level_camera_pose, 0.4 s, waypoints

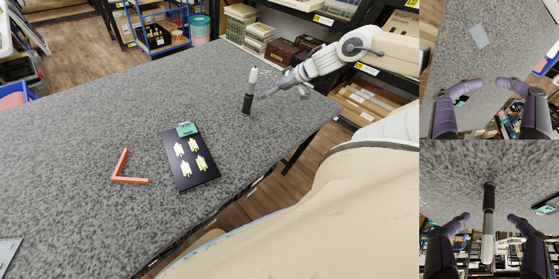R 223 431 572, -45 79 43, -68 0 -73, 69, tips 0 -43 146, 0 43 147. L -515 152 -5, -21 94 28, -89 -30 34, 20, tips 0 18 130, 0 -18 131. Base. Head -37 52. Camera 587, 0 79 61, 100 0 0
R556608393455579543432500427069t500500500i500500500 L371538249479594528411470534020t500500500i500500500 B500500500 E500500

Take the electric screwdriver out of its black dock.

R551609398452578539437500422059t500505500i500492499
